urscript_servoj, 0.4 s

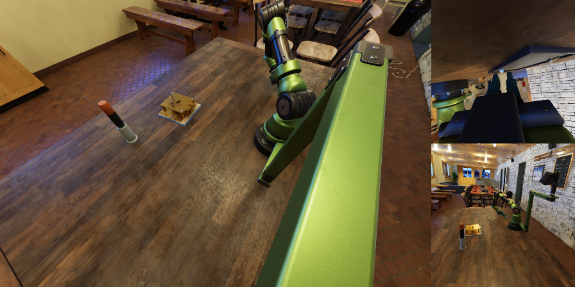R joints 41 57 -29 91 -42 98 -67, 55 -337 30, -78 34 -53, -40 -91 0, 18. Camera 19 441 534, 30 -46 -83, -84 -55 0
servoj([0.7096, 1.0026, -0.5139, 1.5915, -0.7275, 1.7024, -1.1708])
rq_move(207)

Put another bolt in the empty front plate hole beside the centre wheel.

servoj([0.7131, 1.0064, -0.5127, 1.5940, -0.7234, 1.6941, -1.1652])
rq_move(226)
